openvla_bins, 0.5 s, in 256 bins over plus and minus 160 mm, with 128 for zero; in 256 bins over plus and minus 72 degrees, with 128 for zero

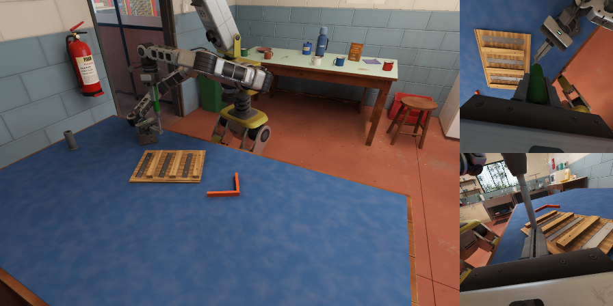R -357 -108 1334, 81 35 -46, -58 45 -68, 2. L -352 -263 1229, 1 84 54, 17 -53 83, 28. Base. Camera 734, -1 -84 -55

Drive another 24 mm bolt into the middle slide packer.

128 128 128 128 128 128 0 128 130 127 128 97 108 0 128 128 128
